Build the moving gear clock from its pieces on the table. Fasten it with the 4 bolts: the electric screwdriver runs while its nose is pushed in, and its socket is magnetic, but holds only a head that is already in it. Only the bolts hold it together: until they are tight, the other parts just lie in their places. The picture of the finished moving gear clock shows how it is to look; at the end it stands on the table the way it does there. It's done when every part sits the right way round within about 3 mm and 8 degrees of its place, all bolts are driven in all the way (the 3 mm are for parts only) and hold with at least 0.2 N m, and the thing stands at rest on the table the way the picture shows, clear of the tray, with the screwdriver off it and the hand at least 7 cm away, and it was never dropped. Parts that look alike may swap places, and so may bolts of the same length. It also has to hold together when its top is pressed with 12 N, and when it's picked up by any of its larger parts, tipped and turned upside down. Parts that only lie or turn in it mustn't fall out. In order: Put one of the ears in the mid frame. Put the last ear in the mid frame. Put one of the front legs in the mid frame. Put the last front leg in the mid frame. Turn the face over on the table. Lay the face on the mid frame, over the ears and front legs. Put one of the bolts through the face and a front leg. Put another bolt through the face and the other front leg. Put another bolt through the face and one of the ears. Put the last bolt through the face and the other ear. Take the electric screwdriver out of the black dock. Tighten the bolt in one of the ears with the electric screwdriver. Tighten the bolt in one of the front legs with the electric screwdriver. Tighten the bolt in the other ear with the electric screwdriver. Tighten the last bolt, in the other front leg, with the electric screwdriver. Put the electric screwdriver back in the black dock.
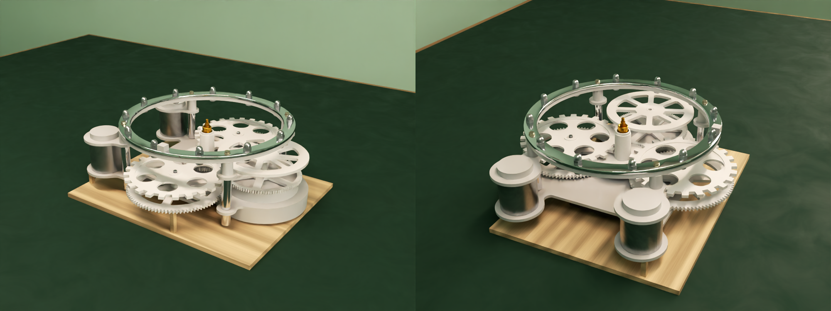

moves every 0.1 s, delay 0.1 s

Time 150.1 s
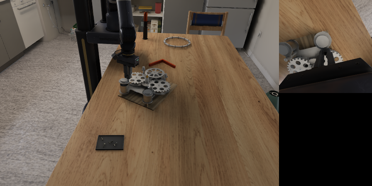C535 R485645493498600498413499550013e476515539

hold
hold
hold
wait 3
R500502501
R500504501
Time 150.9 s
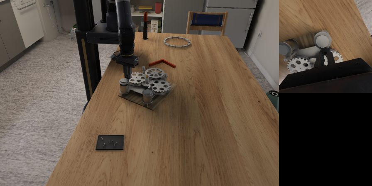C535 R485645493500600500413500550013e475516538

R500504501
R500504501
R500505501
R501505501
R501504502
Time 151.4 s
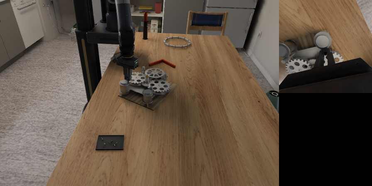C535 R485647493500600500413500550013e475517537

R500503502
R500502501501500500500
hold
hold
hold
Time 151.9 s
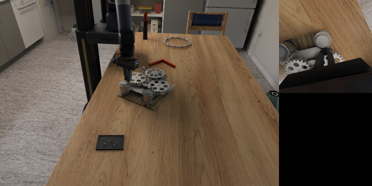C535 R485648493500600501413499550013e476518536

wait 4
R500502502500500500515
R500502502500500500510
hold
hold
R500499500
hold
hold
hold
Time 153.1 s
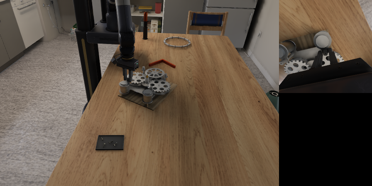C535 R485649493500600501413499550023e476519536

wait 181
R500497501
R500487501
R501477501
R503473505
R505474512500501500513
R511484525500504500500
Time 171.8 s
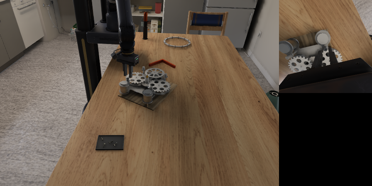C535 R486641494500600501413499550023e475513541

R517493537500506500500
R521498545500506500500
R521500547500506500500
R522501548500507500500
R522502548500507500500
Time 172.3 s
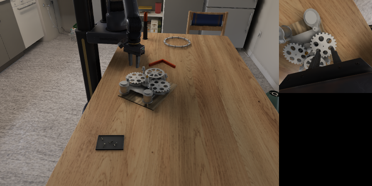C535 R494637513500600500418500558036e481504551

R522502548501506500500
R521502546501506500500
R521502547500507500500
R522502549500507499500
R522502548501506499500
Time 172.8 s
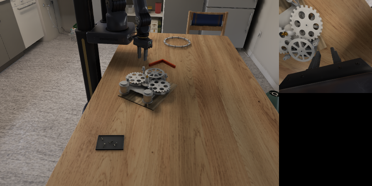C535 R506638540499600500427499568036e491499562

R522502548501506500500
R522502547500507500500
R522502546500507500500
R523502545501506499500
R523502545501506499500
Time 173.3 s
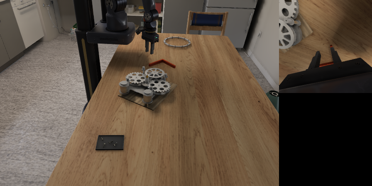C535 R518639566499600499436500577036e504498577

R523502547501507500500
R521501548501507500500
R521501547501506499500
R521502546501506499500
R522502546501506500500
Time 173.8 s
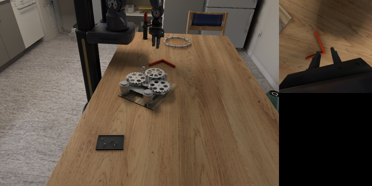C535 R529640591499600500446500584036e514498595

R522502545501506500500
R522502547500507500500
R520501547500507500500
R521502549501507500500
R522504547501507500500
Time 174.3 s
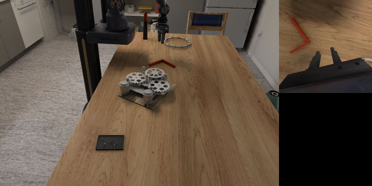C535 R540641617499600499457501590036e518501615

R522503546501506499500
R521502546501506499500
R521501545501506500500
R523501546501507500500
R523501547501507500500
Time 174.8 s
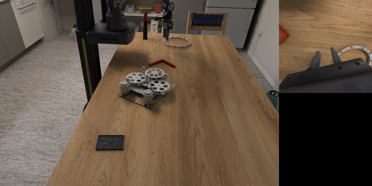C535 R551643643499600499468501595036e521506632

R522501547500506500500
R521502547500506500500
R521502547501507499500
R522502547501507499500
R522501546501506500500
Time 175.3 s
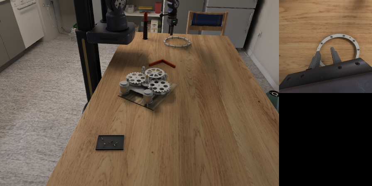C535 R564644669499600499481501598036e523515646

R522500547501506500500
R521500546500507500500
R521501546500507500500
R521503546501506499500
R518507538501505499500
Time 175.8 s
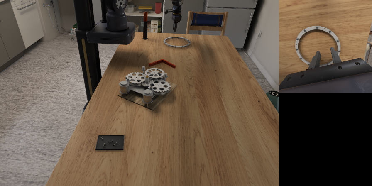C535 R576645695499600498494502600036e525530658

R513512527501504499500
R506516514
R501516505
R499510501500500500500
R499503499
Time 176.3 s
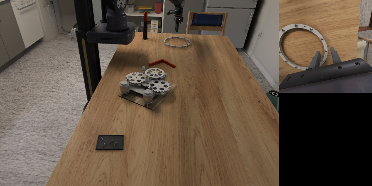C535 R581652708500600499500501600036e528544665

hold
R499499499
hold
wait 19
R499506499
R498515499
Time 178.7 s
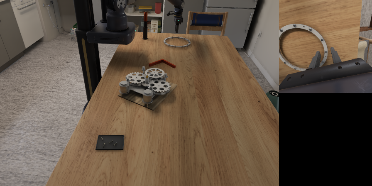C535 R581653709500600499500501600036e528545665

R497521499
R498521500
R499518500
R499514499
R498511499
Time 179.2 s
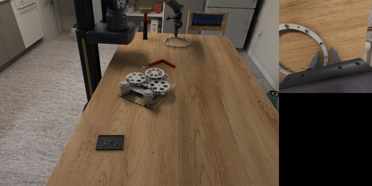C535 R581663709499600499500501600036e529553666

R498511499
R499507499
hold
hold
R499499499500501500497
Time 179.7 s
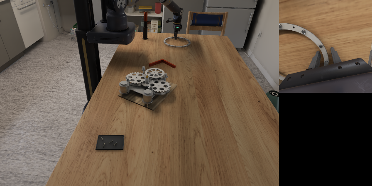C535 R580668708500600499500501600036e530556667

hold
R499499500500500500497
R499499500501500500497
R499499499501500500497
R499499499500500499497
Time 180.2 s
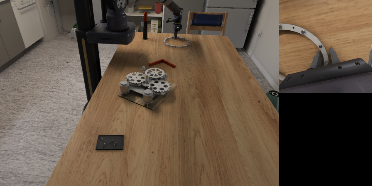C535 R580668709499600499500501600030e530556667

R499499499500500499497
R499499499500500500497
R500499499500500500497
R499499500500500500497
R499499500500500500497
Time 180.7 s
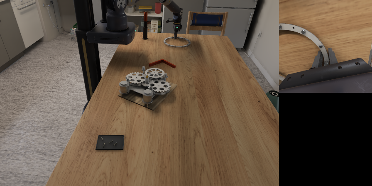C535 R580668708500600499500501600022e530556667

R499499499500500500497
R499499500500500500497
R499499500500500500497
R499499500500499500497
hold
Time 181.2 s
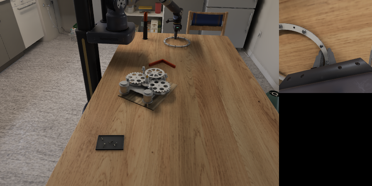C535 R580668708500600499500501600017e530556667

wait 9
R499493500
R499482498
R499470496
R499464492
R499462489
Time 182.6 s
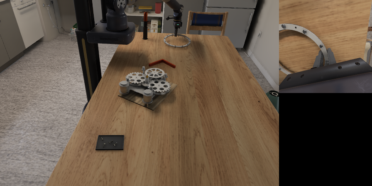C535 R580660707500600499500501600017e529550666

R500464486
R499467484
R499467481
R499468480500500500500
R499470478
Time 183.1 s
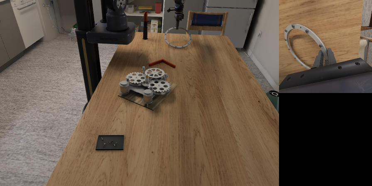C535 R580642699500600499500501600018e526533660

R498473476
R498474473
R499475471
R499475470
R498477470
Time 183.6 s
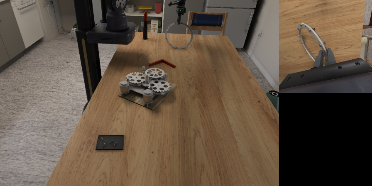C535 R580627686500600500500500600016e523519650

R498480469499500500497
R499484468500500500497
R499487466500500500497
R498489464500500500497
R497492464500500500497
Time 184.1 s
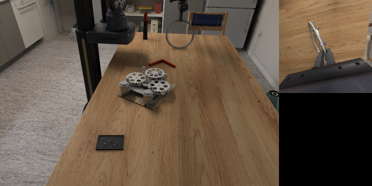C535 R580618669500600500499500600013e520509640

R497494464500500500497
R498496465499500500497
R499497471
R499492482500501501497
R499489498
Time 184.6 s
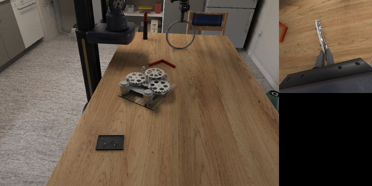C535 R580615651500600499500501600009e517503630

R500490513
R500494524
R500496530
R500497531
R500497533
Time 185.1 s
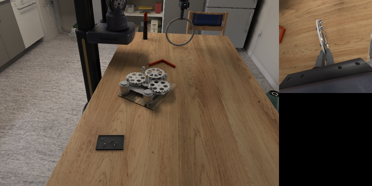C535 R580612662499600499500501600009e517504633

R500498533
R500498533
R500497532
R500496532
R500497532
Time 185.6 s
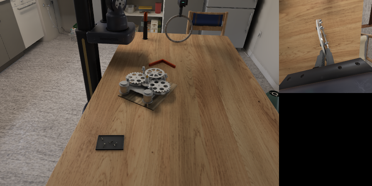C535 R580611681499600499501501600009e518509643

R500498533
R500499533
R500499533501499499500
R499499532
R500499532
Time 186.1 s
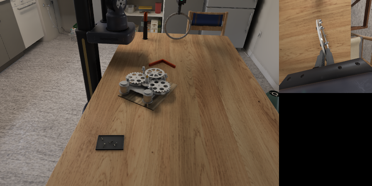C535 R580612699499600499500501600009e519516652

R500500529
R500501522
R499502514
R499505506
R499505501
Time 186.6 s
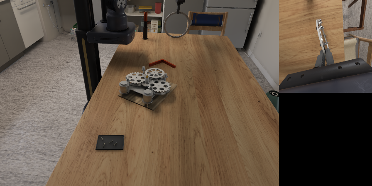C535 R581613712500600499500501600009e520524660

hold
hold
hold
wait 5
R499500492
R498500481
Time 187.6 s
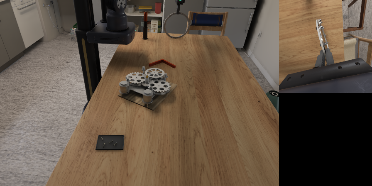C535 R581615711500600500500500600009e520525660

R498502470
R499503465
R499506464498500500507
R499507464
R498509464498500500507
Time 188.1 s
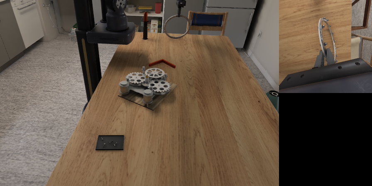C535 R580617695500600500500500600012e520517653

R497511465499500500507
R497514466
R499516468499500500507
R499518471
R498520472499500500507
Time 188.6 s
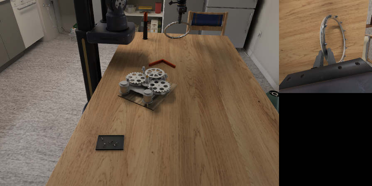C535 R580625678500600500500500600016e522514645

R498522473
R498523475
R498526477499500500507
R498527479
R498529482
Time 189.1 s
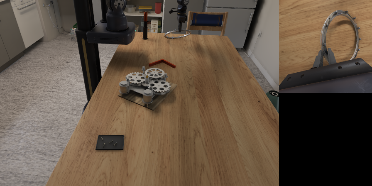C535 R580639664499600500500500600018e527517640

R499530483
R499528486
R499525489
R499521492
R499516494
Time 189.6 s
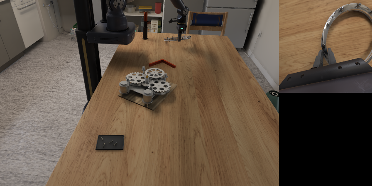C535 R580655656499600500500500600017e534526639

R499513496
R499512497
R499513497
R499513498
R499513498
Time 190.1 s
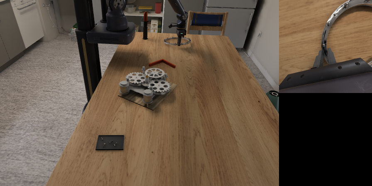C535 R580663655499600500500500600017e538532639

R499512498
R499508498
hold
hold
hold
hold
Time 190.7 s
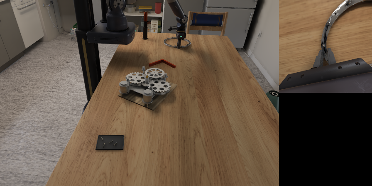C535 R580668654499600500500500600017e539536639

hold
R499500499500499500519
hold
hold
hold
R499498500
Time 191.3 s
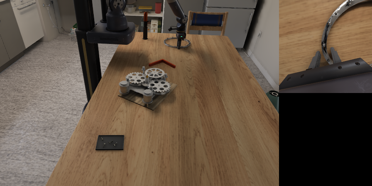C535 R580668654499600500500500600036e540537639

R499491500
R499483499
R499475498
R498471498
R499473499
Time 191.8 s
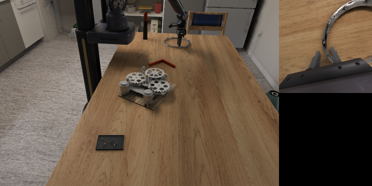C535 R580660654500600500499500600036e537532638

R499480500
R499489500
hold
hold
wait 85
R501498507500502500500
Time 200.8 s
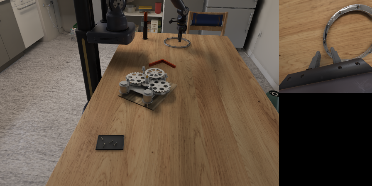C535 R580653654499600500499500600036e534525637

R503497518500503500500
R505496530500505500500
R506495540500507500500
R507494545500507500500
R508493546500507500500
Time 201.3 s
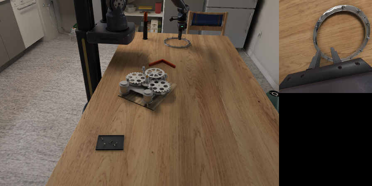C535 R582652667499600499507501600036e533528644

R508493545500508500500
R508493546500508499500
R508493547501507499500
R508494547501507500500
R507499541500507500500
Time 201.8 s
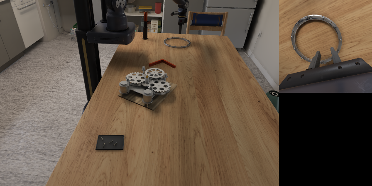C535 R587649693500600499521501598036e531537656

R505506529500505500500
R503512516501503500500
R501516507
R499513502
R499505500
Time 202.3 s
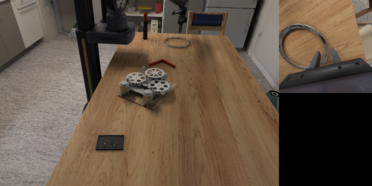C535 R589653707499600499529501596036e531551663

hold
hold
hold
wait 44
R498505499
R498516499
